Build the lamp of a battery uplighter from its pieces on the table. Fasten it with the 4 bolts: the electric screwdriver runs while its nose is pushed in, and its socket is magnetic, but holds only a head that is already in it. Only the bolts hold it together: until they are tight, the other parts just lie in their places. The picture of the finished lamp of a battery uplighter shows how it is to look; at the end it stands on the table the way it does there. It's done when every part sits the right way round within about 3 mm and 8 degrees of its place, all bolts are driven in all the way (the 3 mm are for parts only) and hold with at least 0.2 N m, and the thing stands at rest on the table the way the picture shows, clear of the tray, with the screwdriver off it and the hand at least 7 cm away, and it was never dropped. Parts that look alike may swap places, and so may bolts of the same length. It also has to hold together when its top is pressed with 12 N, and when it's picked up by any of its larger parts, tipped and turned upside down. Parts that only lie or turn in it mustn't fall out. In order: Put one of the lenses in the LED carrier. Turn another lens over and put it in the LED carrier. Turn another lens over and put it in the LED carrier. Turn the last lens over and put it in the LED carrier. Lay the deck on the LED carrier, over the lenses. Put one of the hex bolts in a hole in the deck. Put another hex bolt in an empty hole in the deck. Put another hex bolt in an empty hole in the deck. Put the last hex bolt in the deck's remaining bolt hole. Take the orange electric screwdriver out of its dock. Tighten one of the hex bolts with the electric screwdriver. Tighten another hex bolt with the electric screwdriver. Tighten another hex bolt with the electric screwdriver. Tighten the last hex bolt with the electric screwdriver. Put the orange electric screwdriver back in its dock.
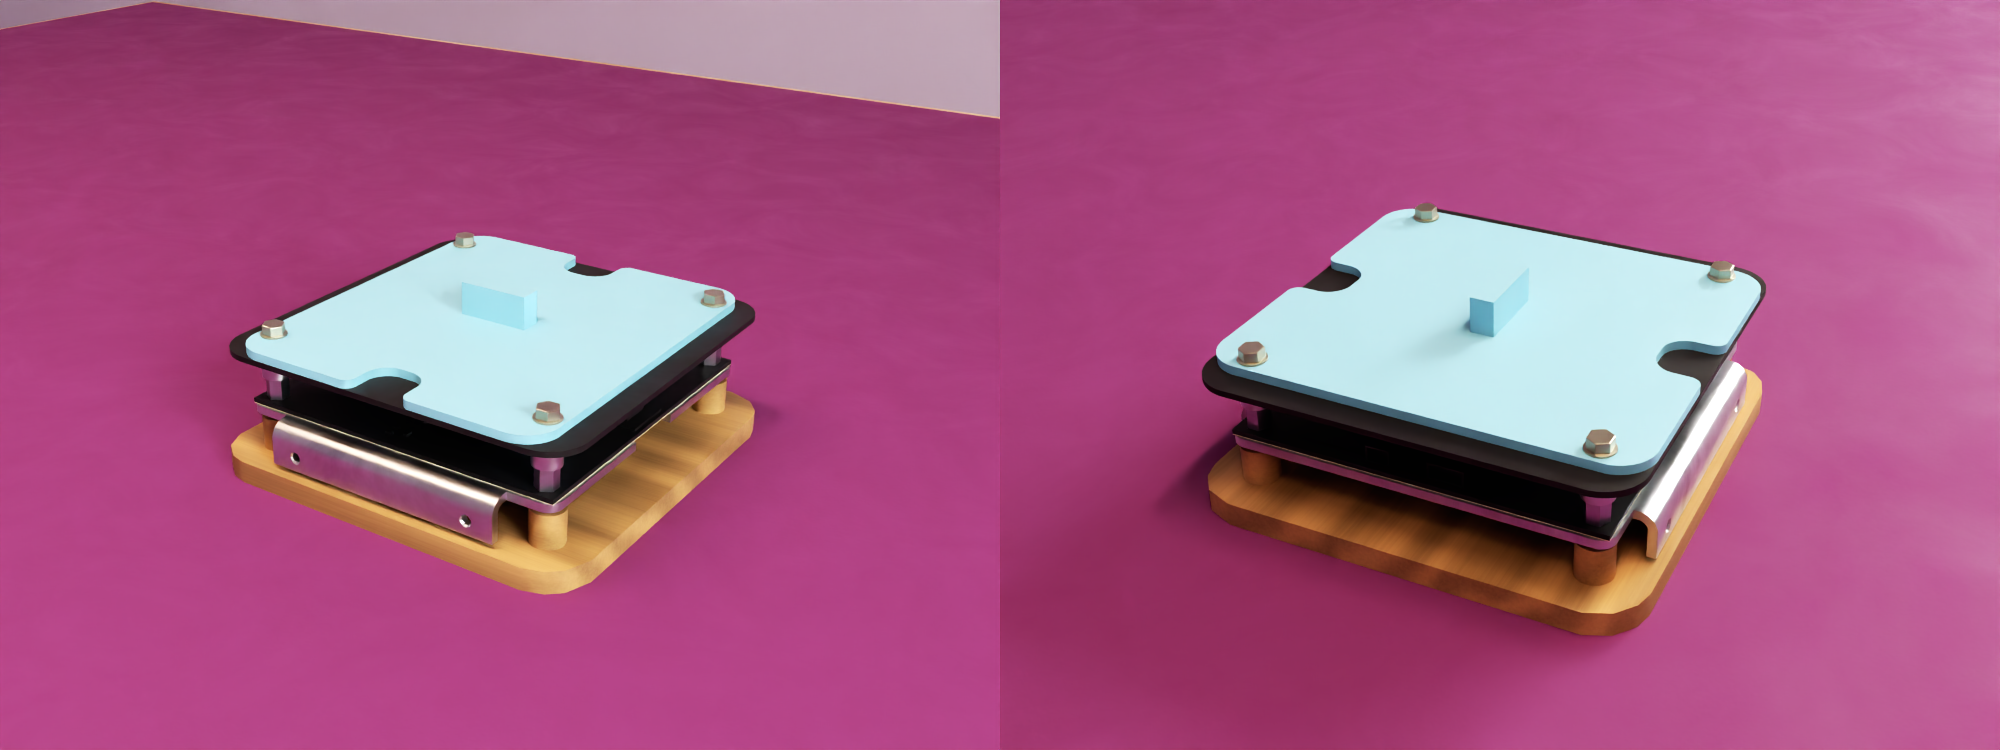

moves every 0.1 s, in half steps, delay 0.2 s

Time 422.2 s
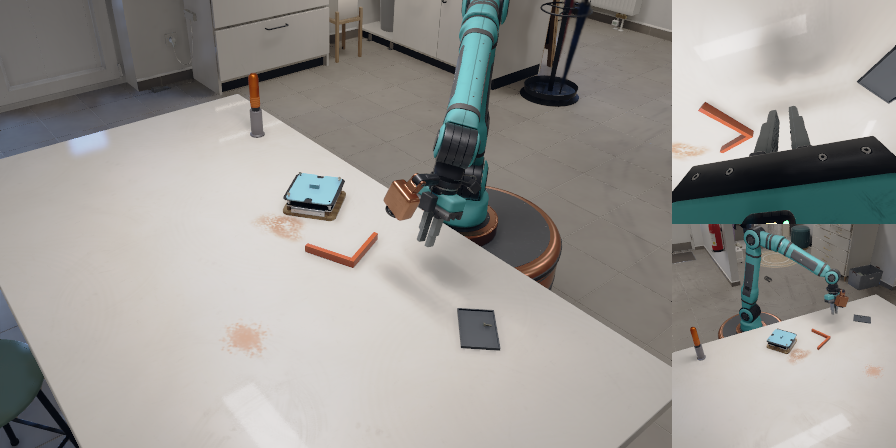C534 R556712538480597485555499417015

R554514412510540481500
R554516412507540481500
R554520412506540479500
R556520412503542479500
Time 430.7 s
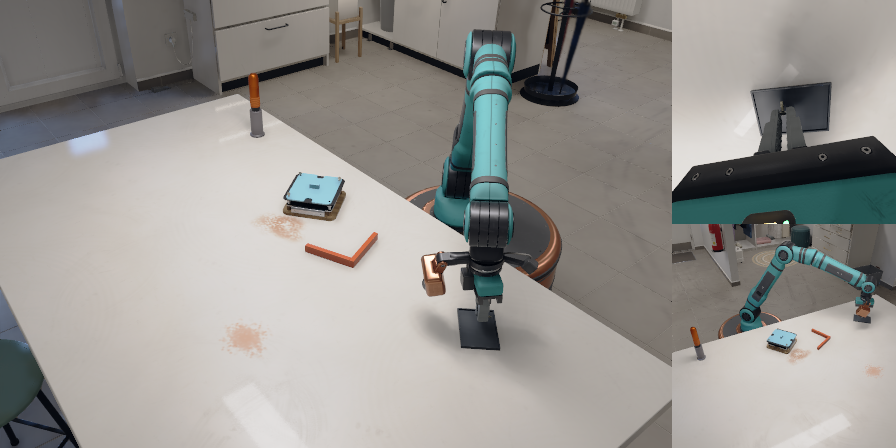C534 R577721499505600499503499400008

R431456585500502531500
R426464589499502533500
R428466591500502534500
R430466594500500534500
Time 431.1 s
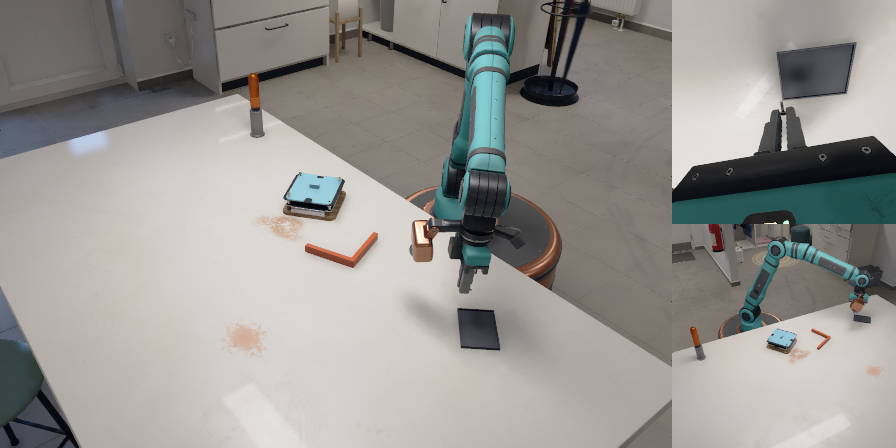C534 R567715511489599499502499400008

R430468594500500534500
R429470595499502535500
R429472595499502535500
R427474597500502534500
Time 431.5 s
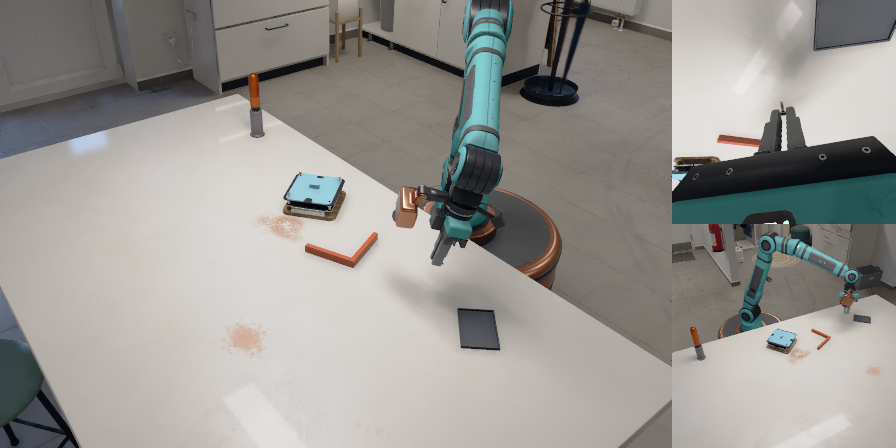C534 R554709528469595499502499400008

R429478598500502534500
R427480599502502536500
R424480599500502537500
R423478598502500536500
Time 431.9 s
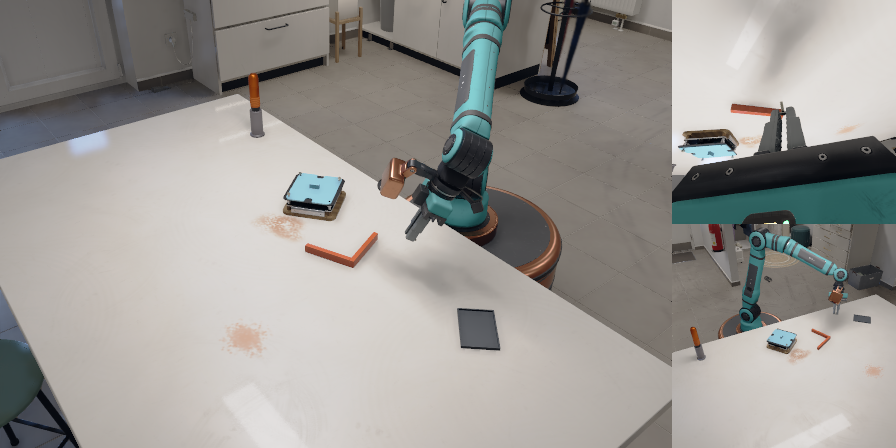C534 R541706545451587499501499400008

R423478598500500534500
R424480596500500534500
R426482595499502535500
R428486594499502535500
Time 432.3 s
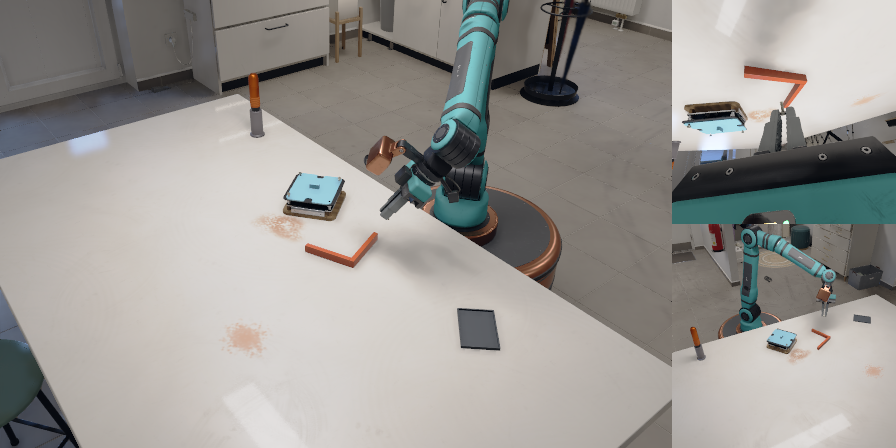C534 R527703562433575499501500400008

R429488595502502536500
R429490595502502536500
R430494597502502536500
R434504588500502531500
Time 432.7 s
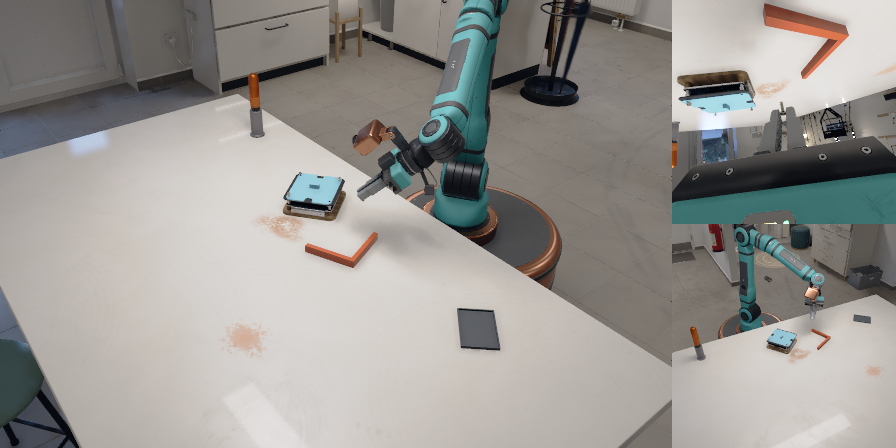C534 R514701578419559500501500400008

R439516576501502528500
R450524559501502523500
R464532541500500516500
R480530525499500508500
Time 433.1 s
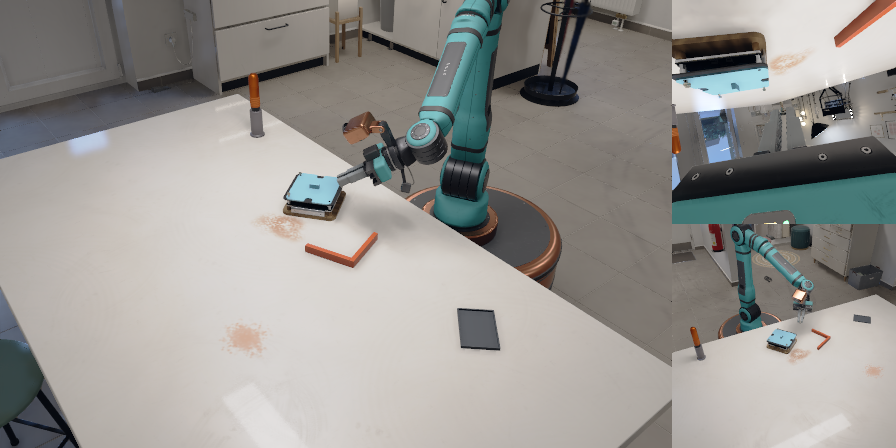C534 R502702593410543501500500400008

R490524513
R495512504
hold
R500498503
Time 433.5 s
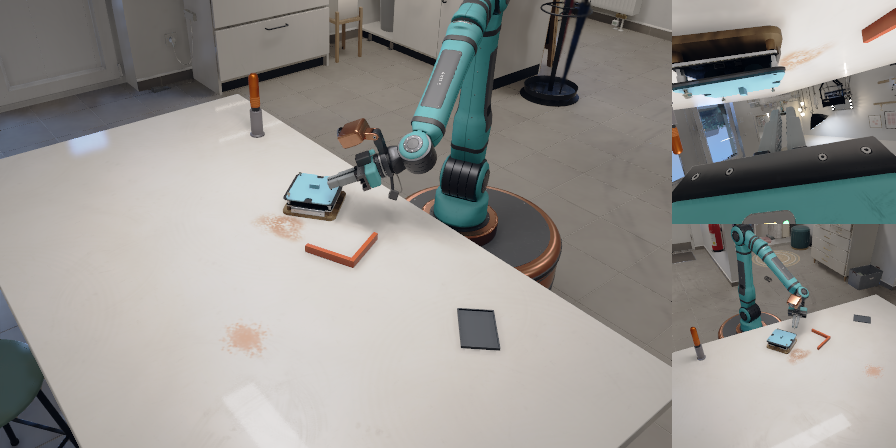C534 R498708597408538501499500400008

hold
hold
hold
hold
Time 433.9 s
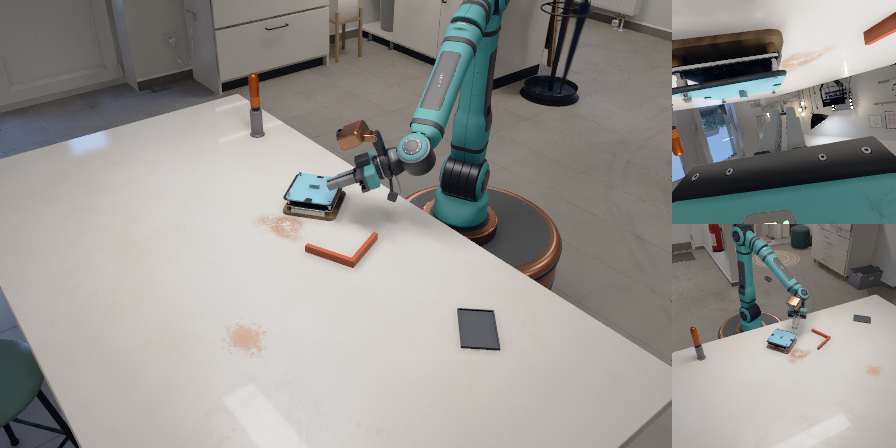C534 R498708597408538501499500400008

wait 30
R501500502500500503500
R501504502
R503514503500500506500
R501522504499500508500
R501526504501500510500
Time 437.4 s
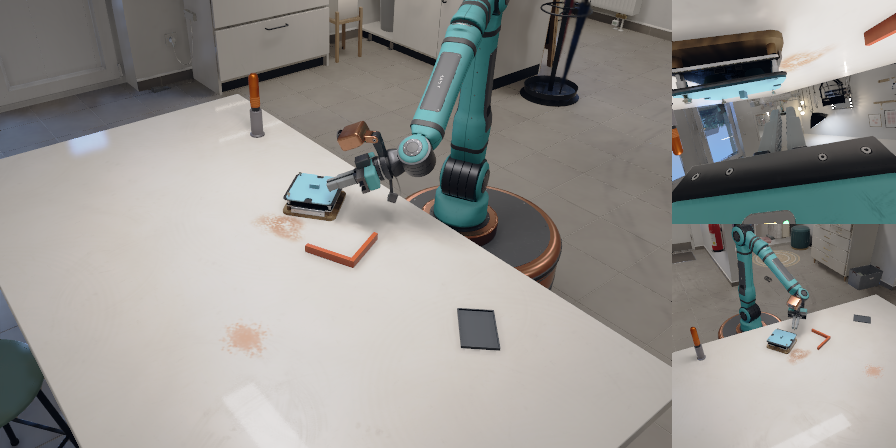C534 R498710598407536501499500400008

R500524503501500510500
R500520503
R500512503
hold
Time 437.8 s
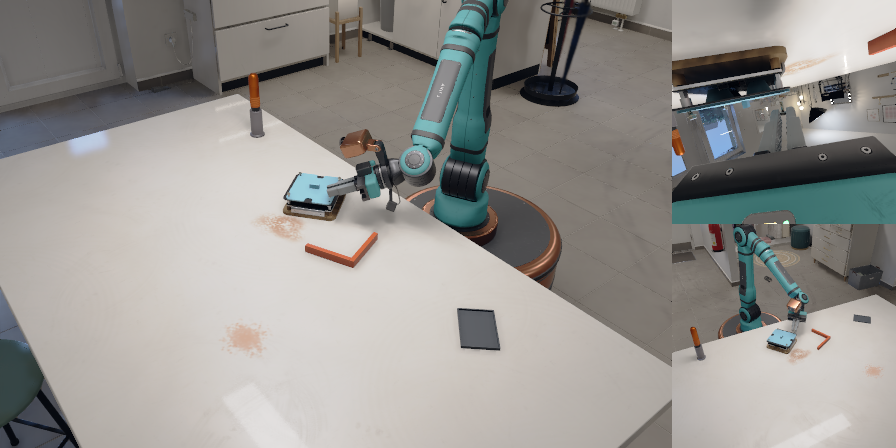C534 R498714598405531501499501400008

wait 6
R503500503
R503502503
R501504502
R500504503
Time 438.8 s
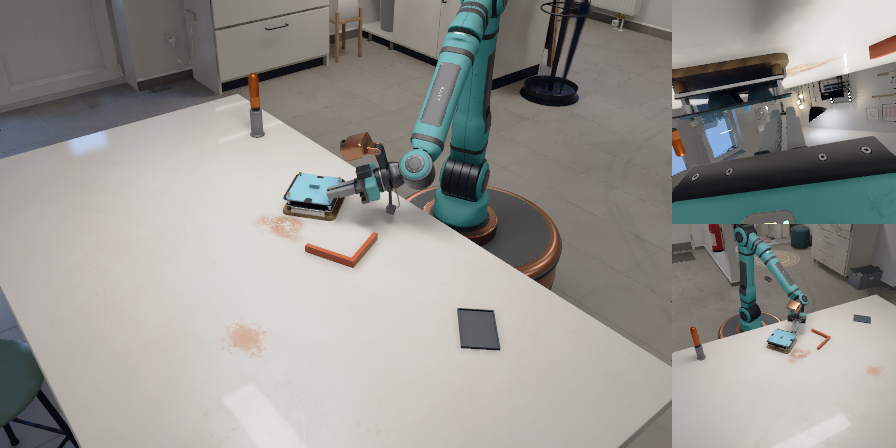C534 R498715598405531501499501400008

R500504503
R503504503
R501508502
R501498502
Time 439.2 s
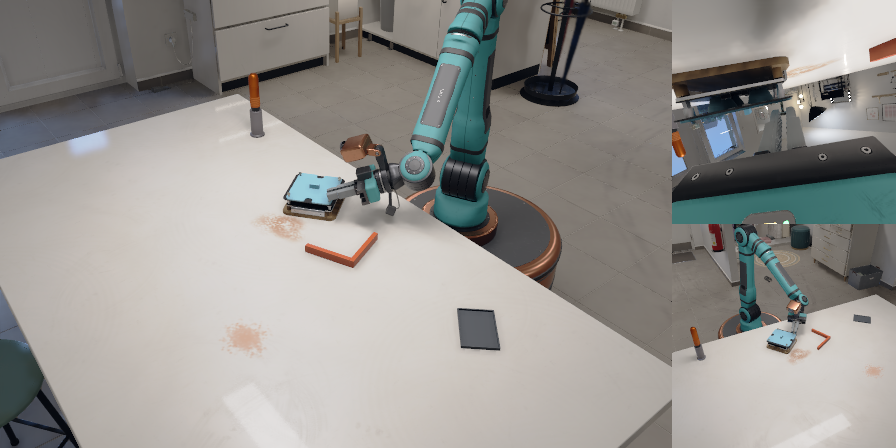C534 R498716598405531501500500400008

hold
hold
hold
hold
